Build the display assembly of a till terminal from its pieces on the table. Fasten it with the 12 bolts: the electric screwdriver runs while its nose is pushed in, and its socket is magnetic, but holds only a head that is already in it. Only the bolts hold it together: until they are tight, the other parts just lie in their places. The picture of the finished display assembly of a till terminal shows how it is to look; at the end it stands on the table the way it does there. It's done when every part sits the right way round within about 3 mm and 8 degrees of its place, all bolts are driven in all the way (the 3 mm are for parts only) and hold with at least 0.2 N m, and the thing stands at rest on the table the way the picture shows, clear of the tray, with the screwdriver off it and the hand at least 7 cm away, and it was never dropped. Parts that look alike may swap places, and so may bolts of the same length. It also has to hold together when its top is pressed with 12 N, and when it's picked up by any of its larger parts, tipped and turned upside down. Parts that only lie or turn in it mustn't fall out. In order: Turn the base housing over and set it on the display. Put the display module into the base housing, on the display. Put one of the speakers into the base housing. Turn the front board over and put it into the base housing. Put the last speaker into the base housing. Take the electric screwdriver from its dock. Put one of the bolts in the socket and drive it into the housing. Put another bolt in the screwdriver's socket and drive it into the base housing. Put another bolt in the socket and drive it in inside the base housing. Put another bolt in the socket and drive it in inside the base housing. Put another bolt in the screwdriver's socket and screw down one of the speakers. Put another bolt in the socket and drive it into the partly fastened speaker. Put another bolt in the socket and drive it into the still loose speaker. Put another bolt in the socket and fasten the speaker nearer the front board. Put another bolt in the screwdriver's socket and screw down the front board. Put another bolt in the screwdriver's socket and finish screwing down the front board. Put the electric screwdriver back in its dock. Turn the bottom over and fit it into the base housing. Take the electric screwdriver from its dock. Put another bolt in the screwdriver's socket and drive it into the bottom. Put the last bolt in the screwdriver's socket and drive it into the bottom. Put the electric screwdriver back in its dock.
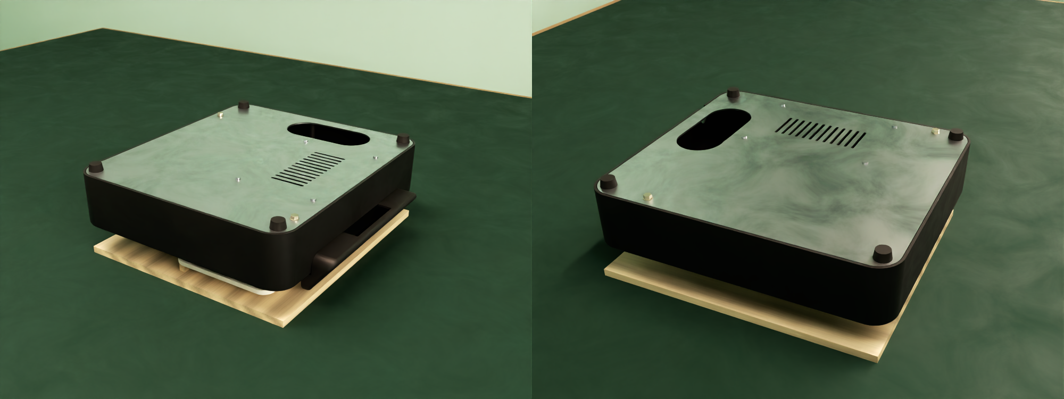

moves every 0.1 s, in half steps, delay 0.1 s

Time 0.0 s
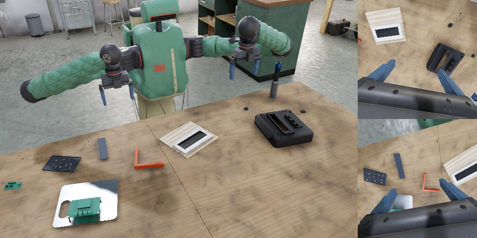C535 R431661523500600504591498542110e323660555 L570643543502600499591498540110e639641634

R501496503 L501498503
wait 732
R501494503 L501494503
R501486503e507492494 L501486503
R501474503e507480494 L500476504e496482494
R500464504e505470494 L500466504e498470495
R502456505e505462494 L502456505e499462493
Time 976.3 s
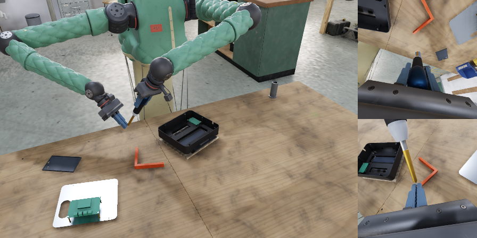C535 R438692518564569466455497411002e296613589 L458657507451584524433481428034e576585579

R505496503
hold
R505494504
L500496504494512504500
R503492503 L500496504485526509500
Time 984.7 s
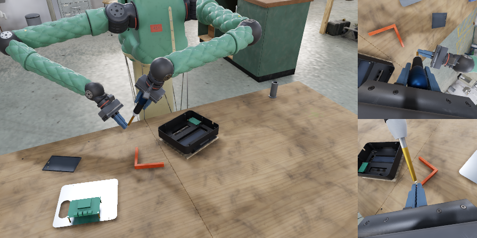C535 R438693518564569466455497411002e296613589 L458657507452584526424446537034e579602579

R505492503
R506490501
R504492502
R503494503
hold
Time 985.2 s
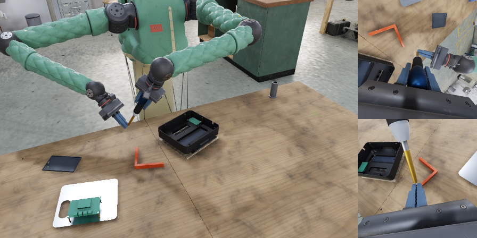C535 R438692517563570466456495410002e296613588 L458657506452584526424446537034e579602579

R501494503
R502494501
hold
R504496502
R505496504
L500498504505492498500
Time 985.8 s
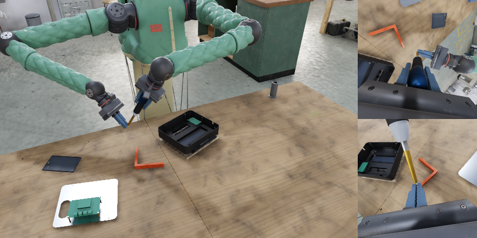C535 R438691517563570466456495410002e296613588 L458657506452584525424446537034e579602579

R503492503 L498496504513478495500
L498496504520462490500
L498496504526452486500e481478493
L500498504531446486500
L500496504531446486500
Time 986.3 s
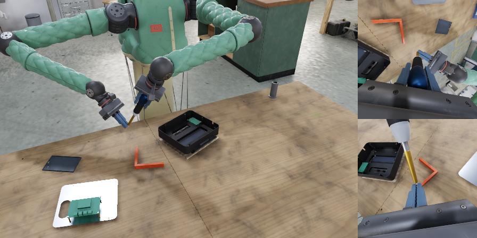C535 R439691517563569466456495410002e296613588 L458657507452584525415448508034e579598579

L500494504529446485500
L500496504530446483500
L499496502529450485500
L499496502528452487500
L501496503523458489500
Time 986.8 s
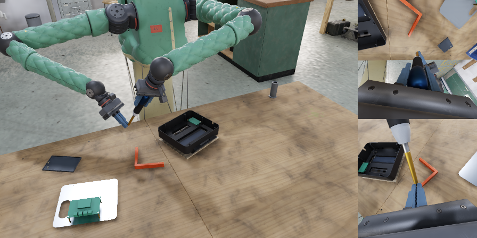C535 R439691517563570466456495410001e296614588 L459657507451584524419467451034e577590579

R501496503 L501496503518468491500
L501496503511480494500
hold
hold
L503496503
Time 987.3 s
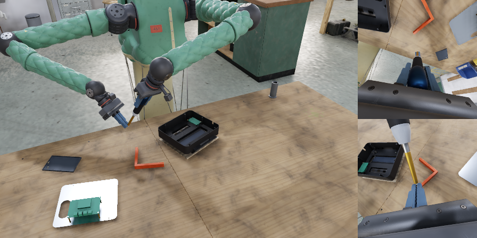C535 R439691517563570466456495410002e296614588 L458657507451584524433481428034e576585579

hold
hold
hold
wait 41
R503498503498500499514
R503498503498500499507
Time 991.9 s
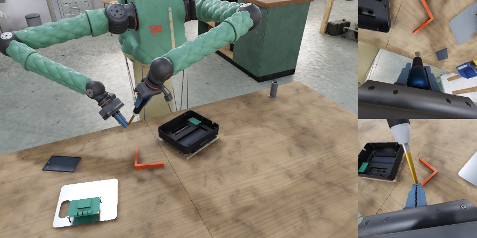C535 R439691517563569465456495410002e296614588 L459657507451584524433481428034e576586580

R501498503500500500500
R501496503
L505488503
L518474504498500499500
L534466516497500497500
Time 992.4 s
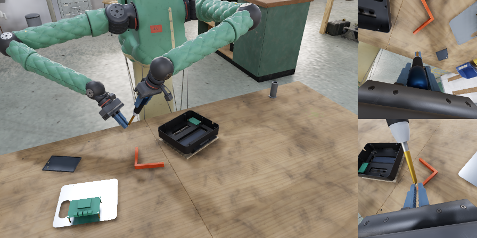C535 R439691517563569465456495410007e296614588 L460655507451584524433481428034e577584580

L553474542494500489500
L564486567492500483500
L567492579491500482500e545444536
L568496582491500481500
L566498581491500481500
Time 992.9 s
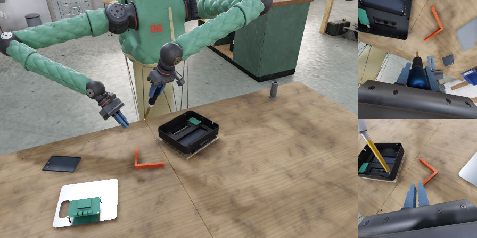C535 R439691518563569465456495410007e296614588 L475652522462591517431485429034e589572589

L566500581491500481500
L568500582491500481500
L568498582491500481500
L570498583491502481500
L568498582491502481500
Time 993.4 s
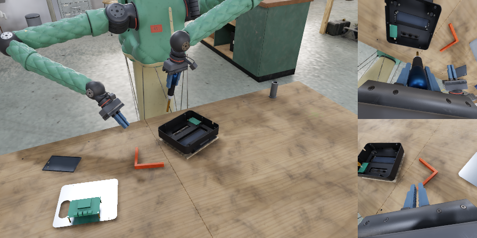C535 R439691517563569465456495410007e296614588 L493653544480598508429491430034e601555603

L568500582491500481500e518448541
L561510577491500481500
L550532563494500484500
L534554542496500489500
L518566519
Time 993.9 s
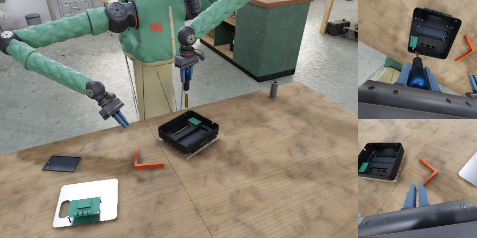C535 R439691518563569465456495410007e296613588 L509659563496600501428498431034e607542615

L507566508
L502554505
L500534504
L499518506
L500508504
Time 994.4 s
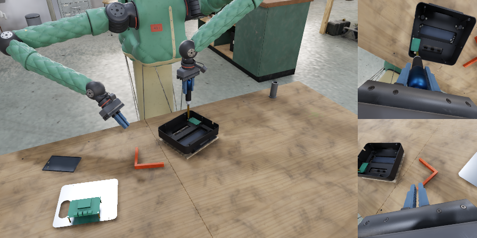C535 R439691517563569465456495410007e296613588 L511674564497600500428498431034e606549610

hold
hold
hold
hold
hold
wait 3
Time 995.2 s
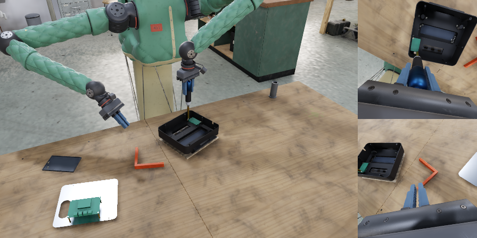C535 R439691517563569465456495410007e296613588 L510675564497600500428498431034e606550609

hold
hold
hold
hold
hold
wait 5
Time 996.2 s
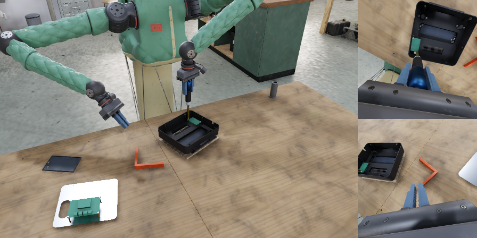C535 R439691517563569465456495410007e296613588 L510675564497600500428498431034e606550609

hold
hold
hold
hold
hold
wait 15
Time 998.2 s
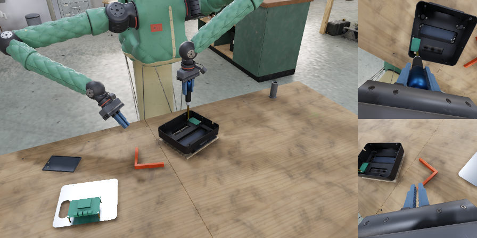C535 R439691517563569465456495410007e296613588 L510675564497600500428498431034e606550609

hold
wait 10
L501498503e488500492
L504500502
L504502502
L501504503
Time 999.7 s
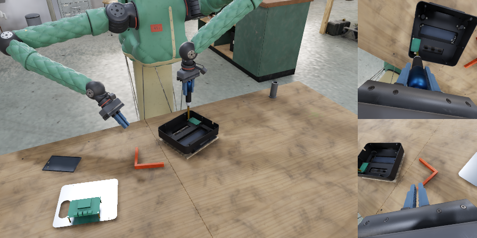C535 R439691517563569465456495410007e296613588 L511676564497600500428498431034e605549609

L501502503
L501498503
hold
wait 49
L501498503
hold
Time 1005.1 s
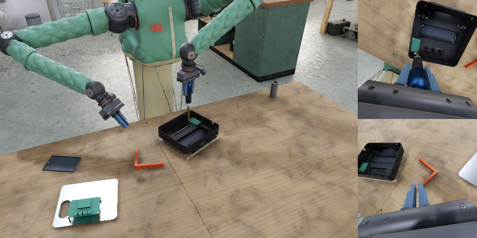C535 R439691517563569465456495410007e296613588 L511677564497600500428498431034e605550608

L501498503
L501498503
L501500503
hold
hold
hold
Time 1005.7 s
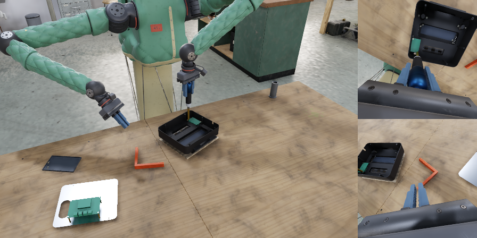C535 R439691517563569465456495410007e296613588 L511677564497600500428498431034e605550608

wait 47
R505494504502500501500 L501500503
R520486509512506503500 L501502503
R537476515522512504500 L501506503
R554468521534518507500 L501508503
R566464524541522510500 L501508503
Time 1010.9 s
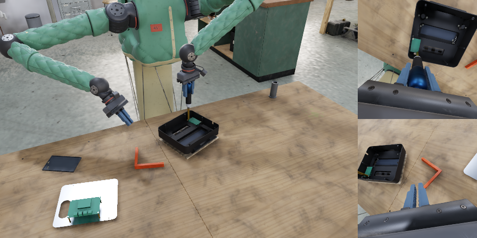C535 R446687520559576472449508415007e301618581 L511678564497600500428498431034e605551608

R574468525544526514500
R580472526545530517500e583550406 L501506503
R581478529547532517500
R581484529546532519500 L501506503498500499500
R585490530546534524500
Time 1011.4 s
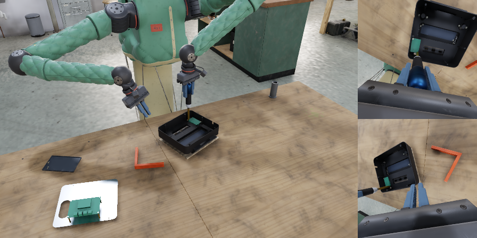C535 R465681526543590493427530438007e317627563 L511679564497600501428498431034e605551607

R584494532545536527500e620536412
R584496532542536528500
R583496530539536529500
R581500531538536533500
R581506531535534534500
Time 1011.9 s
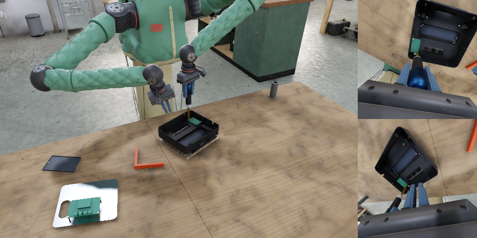C535 R491680534518596523404522484007e356638538 L511679564497600500428498431034e605551607

R574522530530532531500e612524457 L503506503
R562540529525528527500
R544556525518518519500
R528566520509510513500
R514572513504506506500 L499506502
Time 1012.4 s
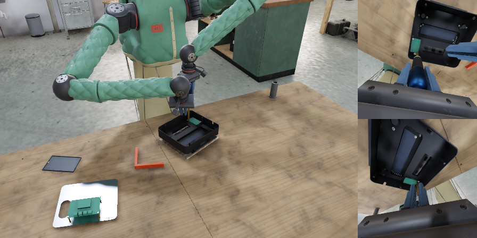C535 R505691540504592540400501507007e375644532 L511679564497600500428498431034e605551608

R504574511
R500572509500500500500
R501568512
R503552508
R503534503
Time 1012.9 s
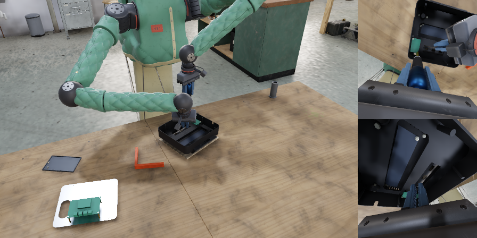C535 R506711543503591542400499509007e378654534 L511679564497600500428498431034e604551607

R501524503
R499514502 L501506503
R499510502
R501508503
hold
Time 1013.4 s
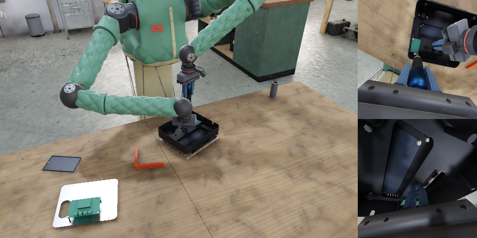C535 R506717543503591541400499509007e378657535 L511679564497600500428498431034e604551607

hold
L504506502500500500500
hold
hold
L501506503
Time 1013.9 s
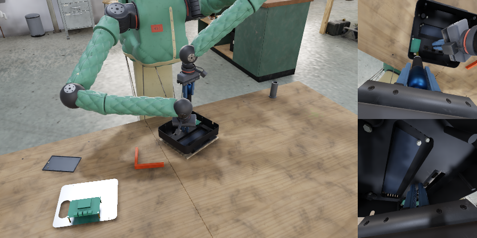C535 R506717543503591541400499509007e378657535 L511679564497600500428498431034e605552607

hold
hold
hold
hold
hold
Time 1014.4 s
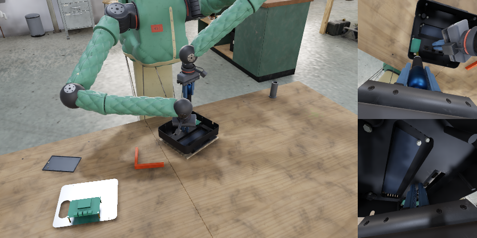C535 R506717543503591541400499509007e378657535 L511679564497600500428498430034e604552607

hold
hold
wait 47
L501500503
L501494503
L501492503
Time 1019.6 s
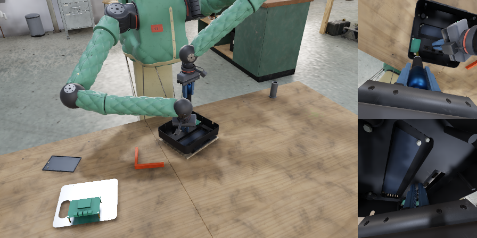C535 R506717543503591541400499509007e378657535 L511679564497600500428498431034e604552607

L501490503
L501486503
L501484503
R501502503
hold
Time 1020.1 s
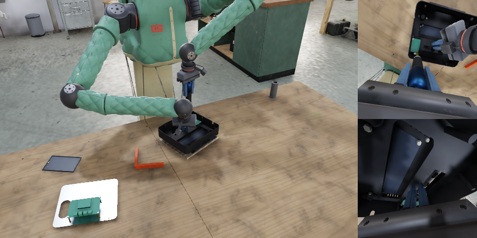C535 R506717543503591541400499509007e378657535 L511677564498600500428498431034e605550608

hold
L501496503
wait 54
R501486498 L501480503
R501466494 L501460503
R499438488 L506436505
R493420486498498499500 L510422511500502500500e518470533
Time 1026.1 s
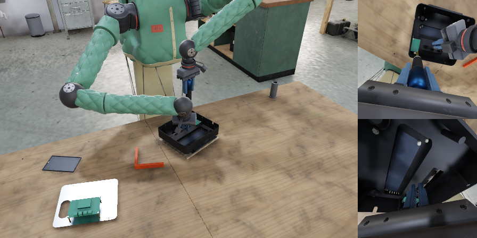C535 R506711541503591541400499509007e378654534 L511669564498600500428499431034e606546612

R481412484491488496500 L529424522500506500500
R464416483485476491500 L556440537500508500500
R447432486479464488500 L576464546500510500500
R433446489473454487500 L586482548500512500500e570510577
R425456490472448489500 L587494551500514500500
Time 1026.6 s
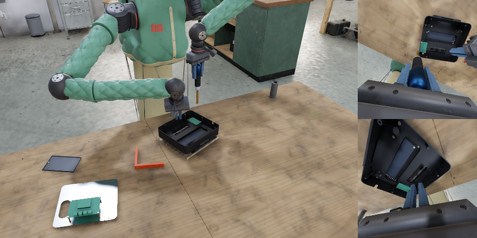C535 R494691536503597526402508481007e366641534 L527657573497600500422498437034e621541632

R422458488471446491500 L588494554500514500500
R425458490472448494500 L588494554501512498500e565524587
R429460491472450498500e443458518 L589494555501512498500
R443468494478458501500 L588494552500514500500
R462476496485470500500 L588494552500514500500e555534600
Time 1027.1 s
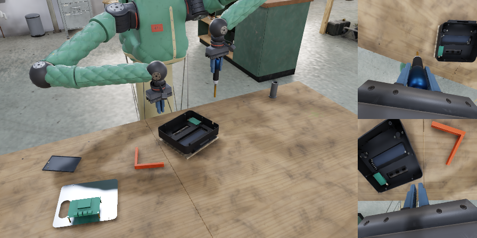C535 R474680533501600502422502437007e348630540 L551655587498600500415498448034e640547659

R477486498491482500500 L590496553500514500500
R486492498495490502500 L587494551501512498500
R494496499497494501500 L587494551501512498500e537542605
R497496501 L588494554500514500500
L585494555500514500500e528554612
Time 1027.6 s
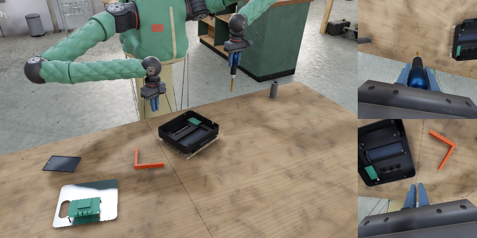C535 R470679533501600497429498429007e344628541 L575655601497600501409498459034e652559693

L588494554501512498500
L587492551501512498500
L584494548501512498500
L582494547500514500500e508594598
L583494549500514500500e501612598
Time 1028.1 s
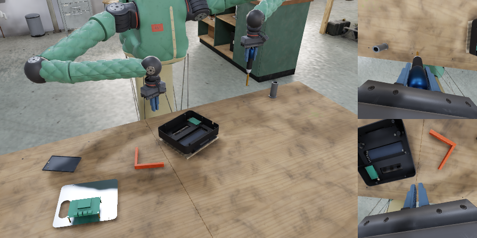C535 R471679533501600497429498429007e344628541 L599654614497600501404498471034e657582726

L587494551501512498500
L588492552501512498500
L586488548499514497500
L587490551501514498500e477556569
L588492552501512498500
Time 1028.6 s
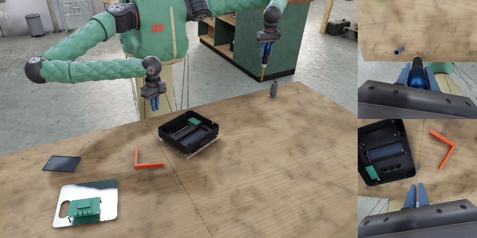C535 R471679533501600497429498429007e344628541 L620653627498600501402498482034e653603747

L588494552501512498500e476538557
L579506548500512500500
L568520538501510498500
L547530526501508498500
L523532513
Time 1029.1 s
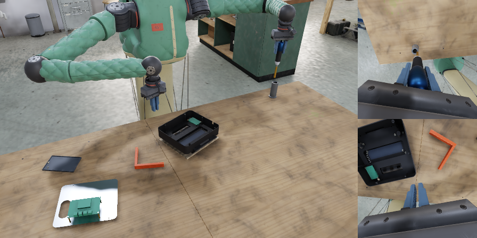C535 R471679533501600497429498429007e344628541 L642657639498600502400498493034e645616765

L506524505
L499514502
L497502501
L497498501
hold
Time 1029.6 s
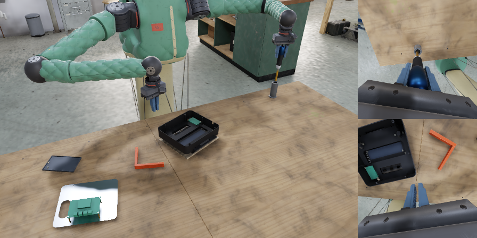C535 R471679533501600497429498429007e344628541 L644662640498600502400499493034e644617767

hold
hold
L497494501
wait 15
L497502501
L497514501
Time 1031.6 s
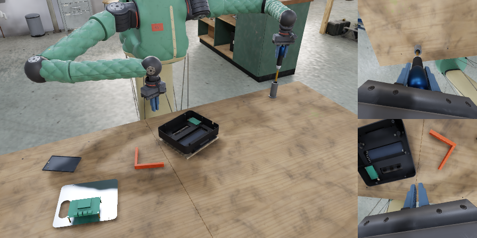C535 R471679533501600497429498429007e344628541 L644663640498600502400499493034e644617767

L496530500
L497548501
L498556504
L497560503
L497556501
